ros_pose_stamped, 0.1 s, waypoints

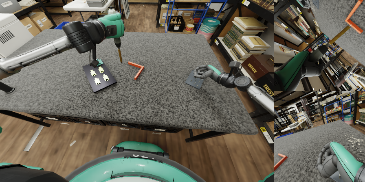R 577 -279 86, 23 78 -58, 96 -27 2, 0, tips 18 41 104, 19 54 105, 6 43 70, -10 40 62, -21 40 56. L 599 163 328, 94 33 -7, -31 93 18, 0, tips 35 -64 103, 20 -39 66, 5 -38 67, -9 -33 63, -21 -31 61. Base. Camera 136 8 509, 55 7 -83, 10 -99 -1
right_pose: {position: {x: 0.5770, y: -0.2792, z: 0.0860}, orientation: {x: -0.704, y: -0.541, z: -0.372, w: 0.271}}
right_gripper: {position: 0.0000}
right_thumb: {thumb_x: 0.0181, thumb_y: 0.0411, thumb_z: 0.1036}
right_index: {index_x: 0.0191, index_y: 0.0544, index_z: 0.1053}
right_middle: {middle_x: 0.0063, middle_y: 0.0433, middle_z: 0.0695}
right_ring: {ring_x: -0.0097, ring_y: 0.0404, ring_z: 0.0620}
right_little: {little_x: -0.0208, little_y: 0.0396, little_z: 0.0560}
left_pose: {position: {x: 0.5989, y: 0.1635, z: 0.3285}, orientation: {x: -0.057, y: 0.730, z: 0.172, w: 0.659}}
left_gripper: {position: 0.0000}
left_thumb: {thumb_x: 0.0345, thumb_y: -0.0640, thumb_z: 0.1028}
left_index: {index_x: 0.0202, index_y: -0.0391, index_z: 0.0664}
left_middle: {middle_x: 0.0055, middle_y: -0.0377, middle_z: 0.0666}
left_ring: {ring_x: -0.0093, ring_y: -0.0331, ring_z: 0.0633}
left_little: {little_x: -0.0211, little_y: -0.0311, little_z: 0.0612}
base: {forward: 0.0000, left: 0.0000, turn_left: 0.000}

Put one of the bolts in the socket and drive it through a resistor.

right_pose: {position: {x: 0.5955, y: -0.3684, z: 0.0475}, orientation: {x: -0.768, y: -0.589, z: -0.201, w: 0.151}}
right_thumb: {thumb_x: 0.0171, thumb_y: 0.0349, thumb_z: 0.1063}
right_index: {index_x: 0.0182, index_y: 0.0584, index_z: 0.1079}
right_middle: {middle_x: 0.0063, middle_y: 0.0433, middle_z: 0.0745}
right_ring: {ring_x: -0.0097, ring_y: 0.0405, ring_z: 0.0650}
right_little: {little_x: -0.0212, little_y: 0.0391, little_z: 0.0591}
left_pose: {position: {x: 0.5925, y: 0.2608, z: 0.3032}, orientation: {x: -0.141, y: 0.717, z: 0.247, w: 0.636}}
left_thumb: {thumb_x: 0.0340, thumb_y: -0.0653, thumb_z: 0.1020}
left_index: {index_x: 0.0209, index_y: -0.0469, index_z: 0.0572}
left_middle: {middle_x: 0.0047, middle_y: -0.0442, middle_z: 0.0587}
left_ring: {ring_x: -0.0097, ring_y: -0.0401, ring_z: 0.0523}
left_little: {little_x: -0.0221, little_y: -0.0390, little_z: 0.0485}
base: {forward: 0.0002, left: -0.0006, turn_left: 0.000}
